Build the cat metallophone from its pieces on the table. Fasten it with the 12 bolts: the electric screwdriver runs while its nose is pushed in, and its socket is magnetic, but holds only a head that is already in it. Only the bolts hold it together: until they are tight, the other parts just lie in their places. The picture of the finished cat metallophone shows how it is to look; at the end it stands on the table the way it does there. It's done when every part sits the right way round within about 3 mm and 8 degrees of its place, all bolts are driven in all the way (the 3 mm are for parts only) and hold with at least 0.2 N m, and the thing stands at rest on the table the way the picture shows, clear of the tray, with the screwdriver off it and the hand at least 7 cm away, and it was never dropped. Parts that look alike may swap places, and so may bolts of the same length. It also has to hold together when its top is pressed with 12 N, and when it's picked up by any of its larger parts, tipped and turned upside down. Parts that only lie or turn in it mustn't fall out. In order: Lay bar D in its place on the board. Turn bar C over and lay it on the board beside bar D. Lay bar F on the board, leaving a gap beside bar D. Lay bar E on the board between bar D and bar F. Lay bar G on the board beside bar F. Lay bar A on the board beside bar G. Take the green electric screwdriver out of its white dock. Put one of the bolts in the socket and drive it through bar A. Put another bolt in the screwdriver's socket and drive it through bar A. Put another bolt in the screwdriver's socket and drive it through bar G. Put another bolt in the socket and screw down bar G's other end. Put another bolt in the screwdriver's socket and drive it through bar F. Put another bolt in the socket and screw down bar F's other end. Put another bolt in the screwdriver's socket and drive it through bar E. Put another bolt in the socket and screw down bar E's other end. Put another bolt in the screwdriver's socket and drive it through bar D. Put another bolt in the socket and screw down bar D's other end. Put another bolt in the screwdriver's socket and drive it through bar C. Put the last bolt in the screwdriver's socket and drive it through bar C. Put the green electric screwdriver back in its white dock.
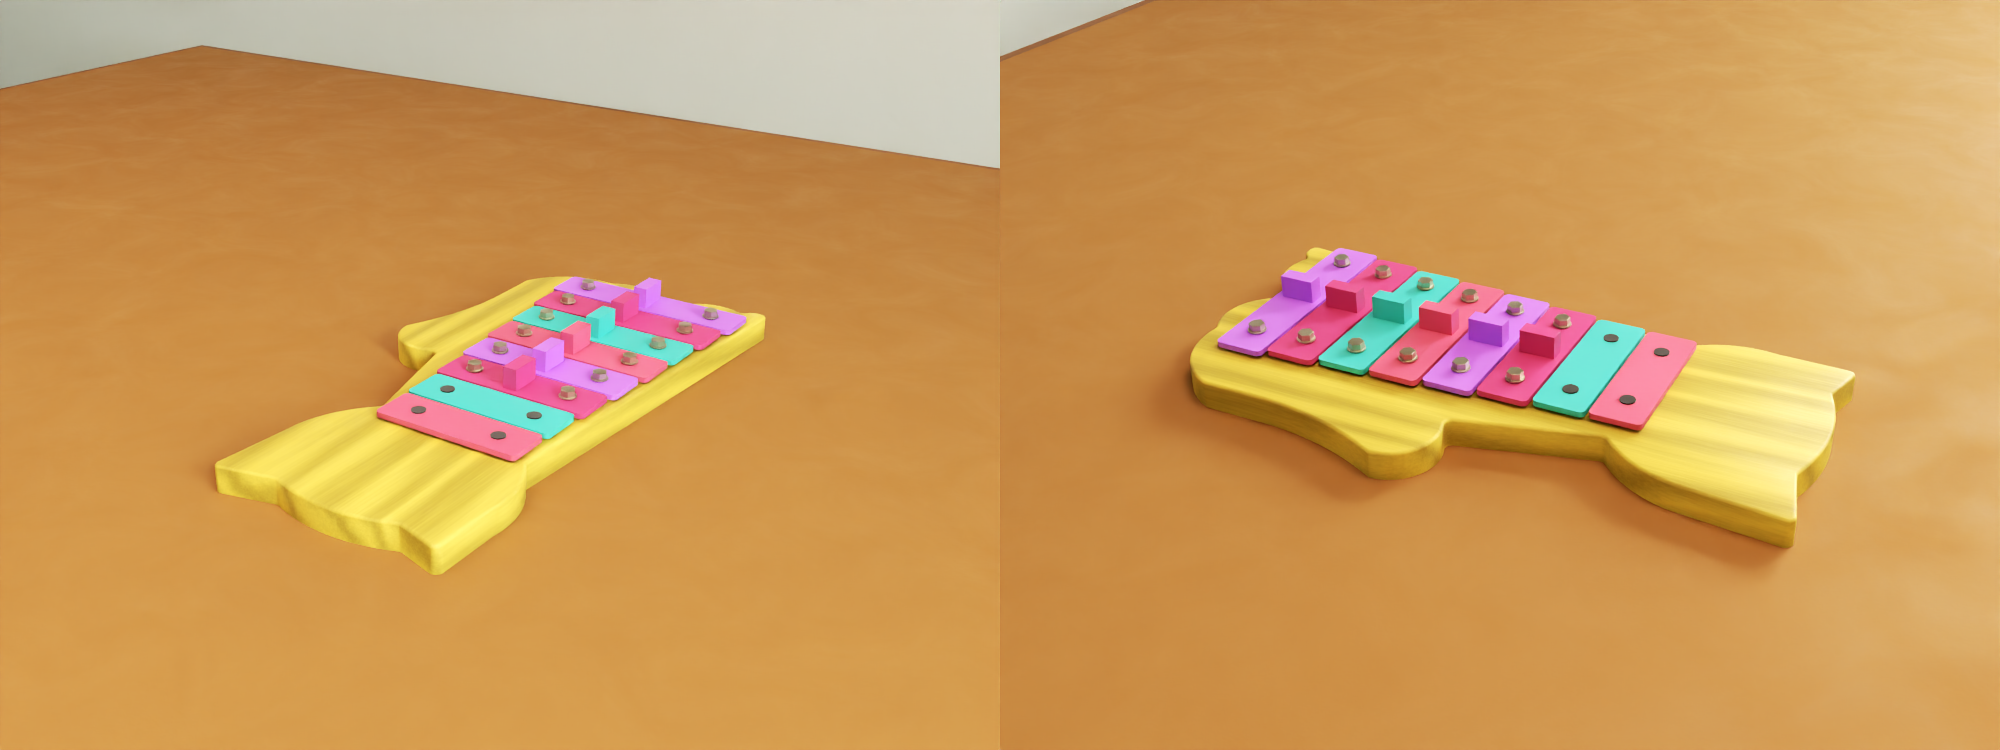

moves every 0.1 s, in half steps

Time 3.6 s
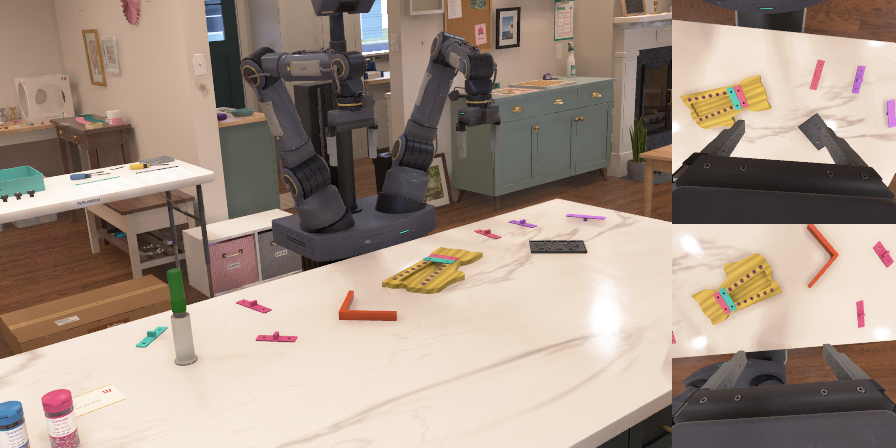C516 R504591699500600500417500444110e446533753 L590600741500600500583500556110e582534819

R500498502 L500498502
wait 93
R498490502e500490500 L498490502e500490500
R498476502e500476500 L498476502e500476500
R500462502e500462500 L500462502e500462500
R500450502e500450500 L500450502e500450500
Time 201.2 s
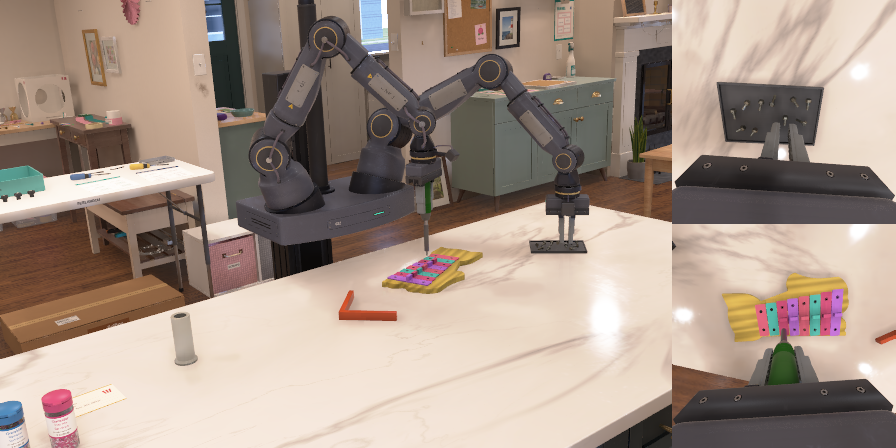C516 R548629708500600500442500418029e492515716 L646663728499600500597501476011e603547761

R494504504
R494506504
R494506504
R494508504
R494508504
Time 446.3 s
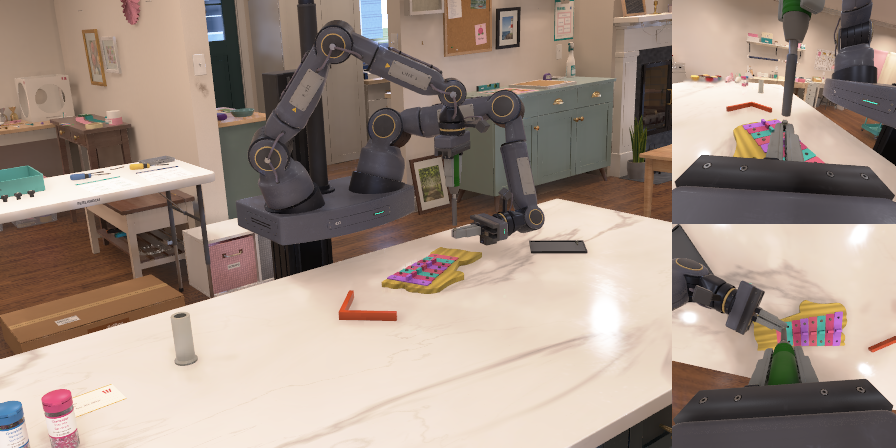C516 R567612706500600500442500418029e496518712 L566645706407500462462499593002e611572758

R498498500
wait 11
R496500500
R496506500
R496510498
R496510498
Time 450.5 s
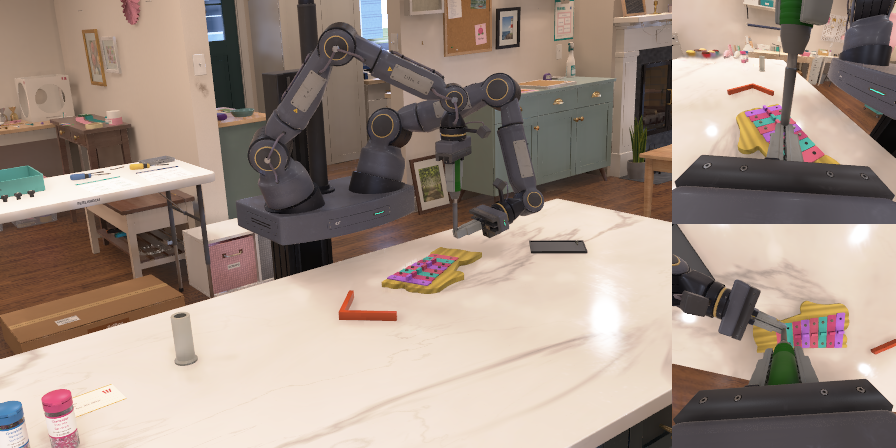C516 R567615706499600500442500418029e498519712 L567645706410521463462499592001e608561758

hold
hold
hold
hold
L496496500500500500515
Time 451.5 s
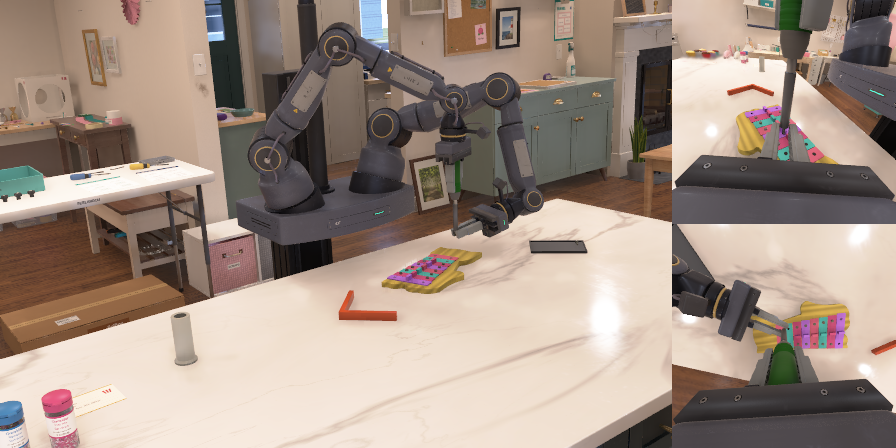C516 R567616706500600500442500418029e498519712 L567645706410521463462499592012e608560758

R492494500 L510500506
R486490496 L526500513502502492500
R478490491 L542500519504506484500
R464492483 L559500523509514468500
R451496477 L575500530513520454500
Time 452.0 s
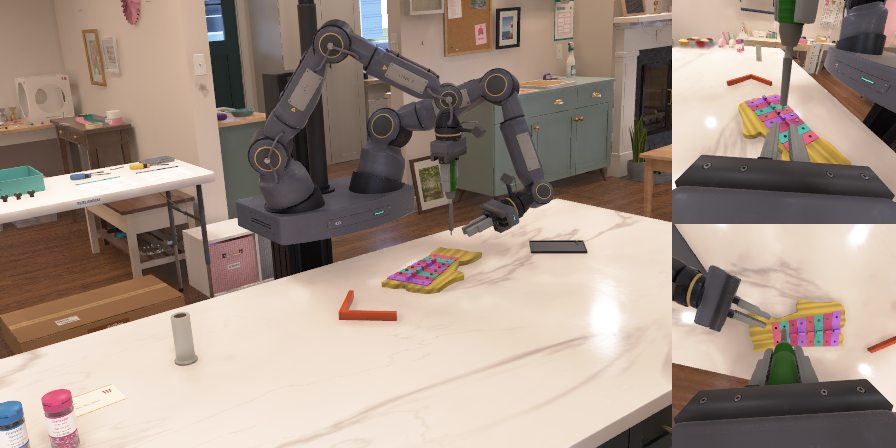C516 R564614705500600500442500418029e494517711 L574645709411530466465500594012e606556758

R437502466 L591500534513532442500
R427510460 L601504539512542434500
R421516454 L607506539506552432500
R421518454 L605508539500560436500
R425522454 L605512537493568442500
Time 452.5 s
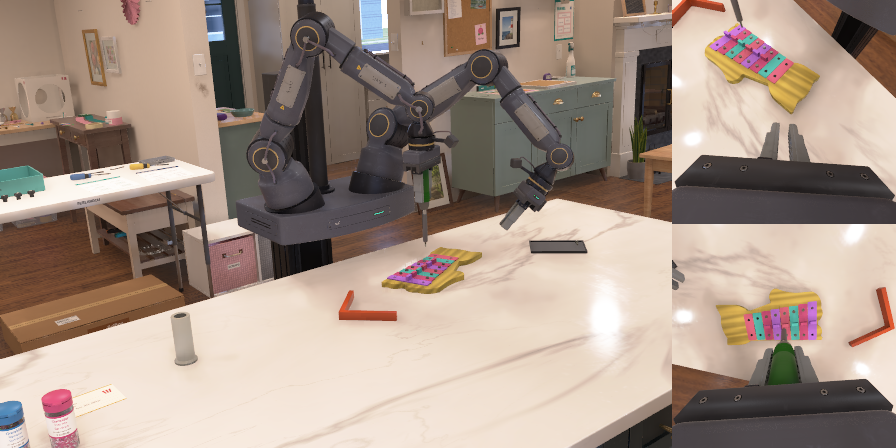C516 R544618693500600500442500418029e482512705 L604647720441581503509502600012e597542753

R429526458 L601514531487572450500
R435530462 L601518529483578456500
R445528469 L597518524479582461500
R461524477 L591520522477582469500
R472522483 L587522522477586477500
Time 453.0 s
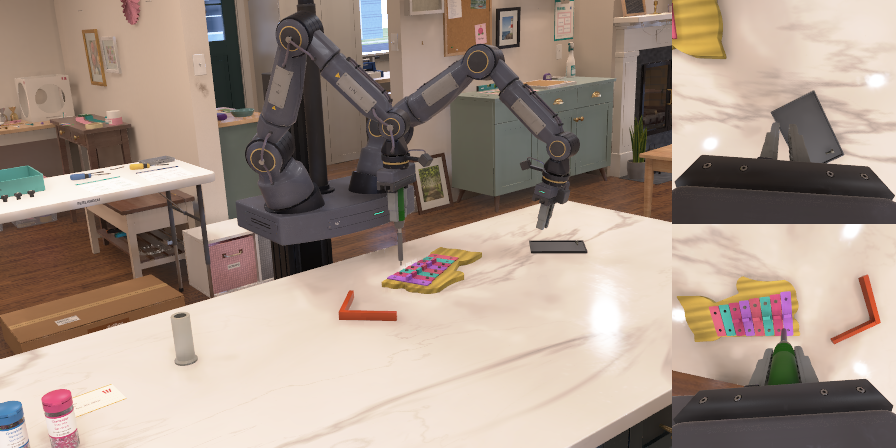C516 R528626683500600500442500418029e475511699 L632651727485598514574502567012e596540755

R484516492 L582524520476588485500
R492510498 L576524520478586489500
R498504502 L568526520484578494500
L558528515488570496500
L540526509492550498500
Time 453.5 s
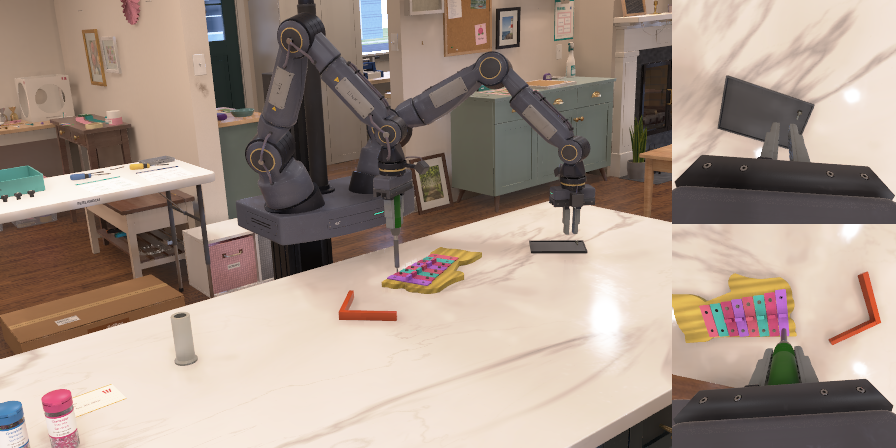C516 R526629682500600500442500418029e476512698 L652659732499600501600501497012e605547767

L524522507496532500500
L510516502498516500500
L502510502
L500504502
hold
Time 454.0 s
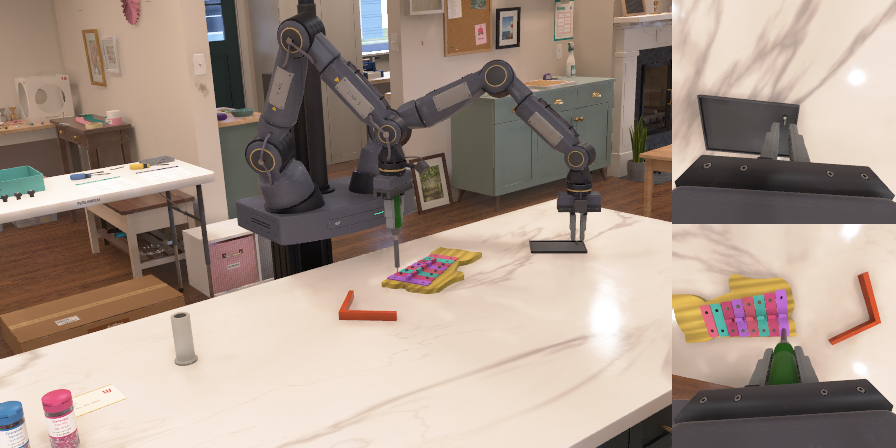C516 R526629682500600500442500418029e476512698 L656663733499600499598501482012e608553768

hold
hold
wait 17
R496500502
R494502502
R492506502
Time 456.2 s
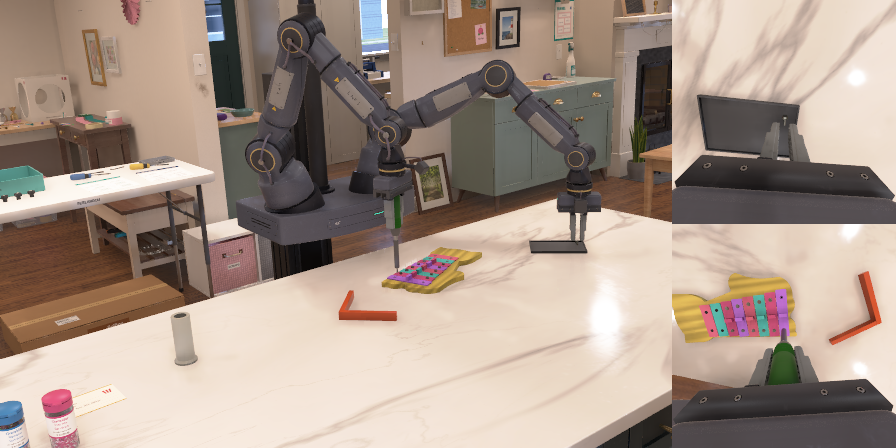C516 R526630682500600500442500418029e476512698 L656663733499600499598501482012e608553768

R492506504
R492506504
R494506504
R494506504
R496506502
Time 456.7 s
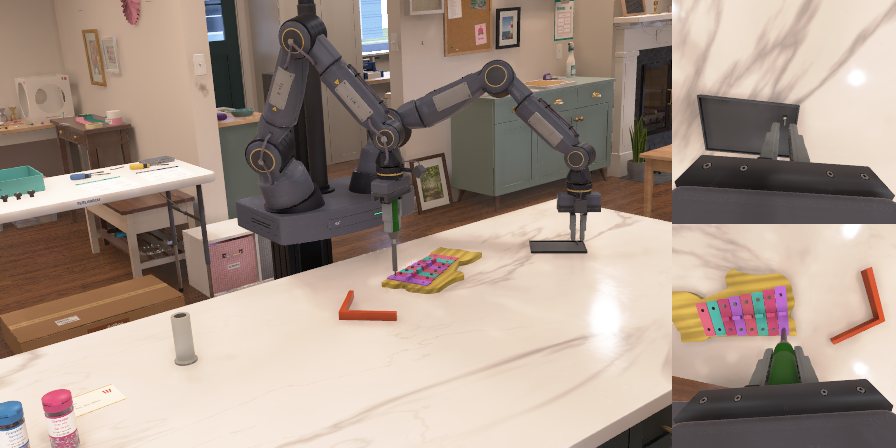C516 R525632683500600500442500418029e477513698 L656663733499600499598501482012e608553768

R496506502
R496506502
R496508500
R496508500
R496506500
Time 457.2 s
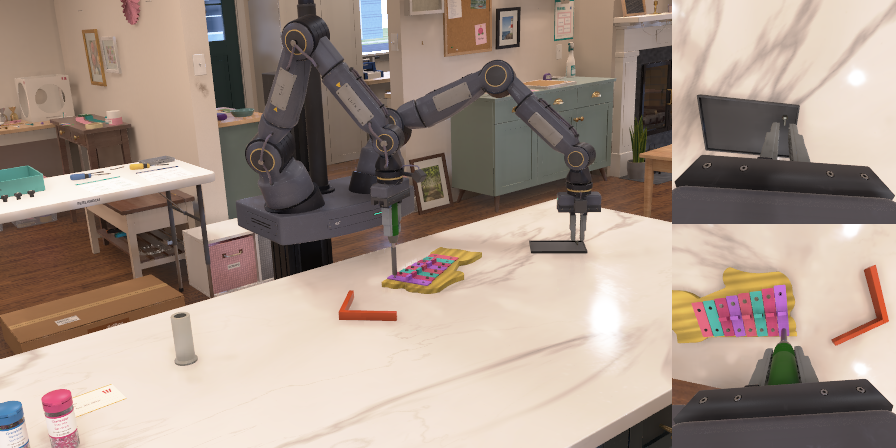C516 R525635683500600500442500418029e479514697 L656663733499600499598501482012e608553768

R496504500
R498498500
hold
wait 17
R498500500 L498498502
R496504500 L498500506
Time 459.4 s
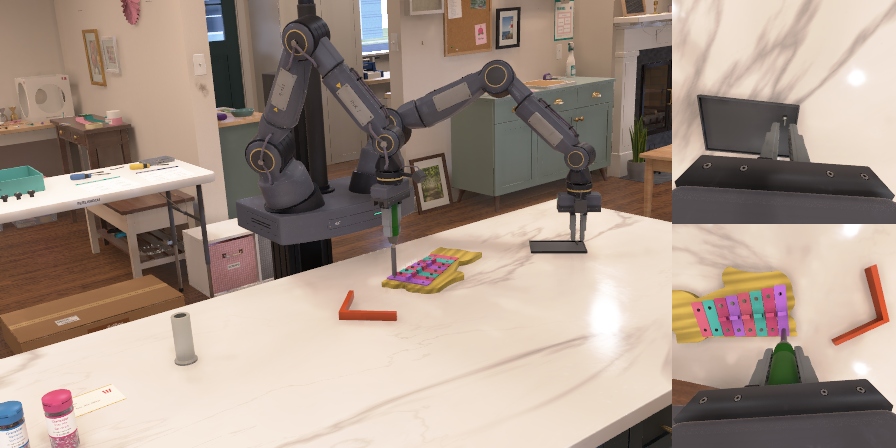C516 R525635683499600501442500418029e479514697 L656663733499600499598501482012e608553768

R496508500 L498502508
R496510502 L500506510
L500508508
L500508502
R498506500 L498506500
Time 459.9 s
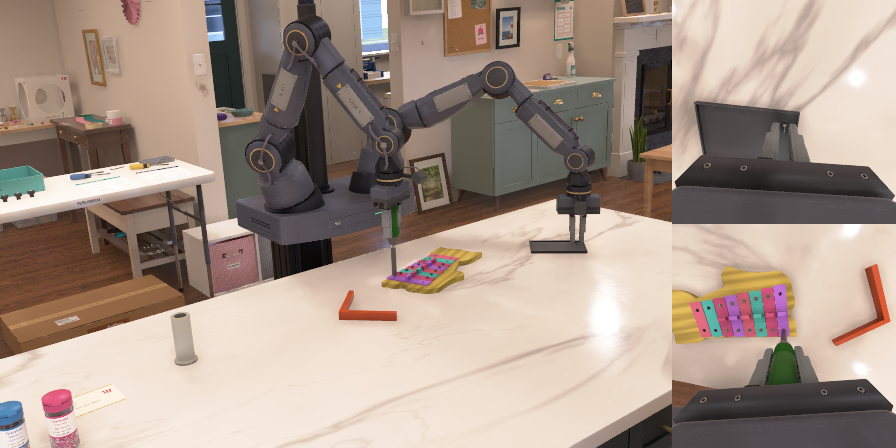C516 R524636683500600500442500418029e480514697 L656665735499600499598501482012e609554769

R498508500 L498504500
hold
hold
hold
hold
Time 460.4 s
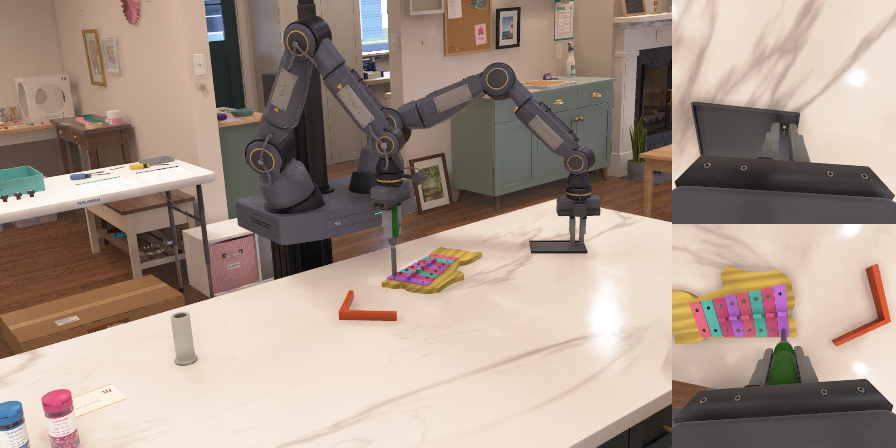C516 R525636683499600500442500418029e480514697 L656666735499600499598501482012e609555769

hold
hold
hold
L498498500
L498498500500500500496
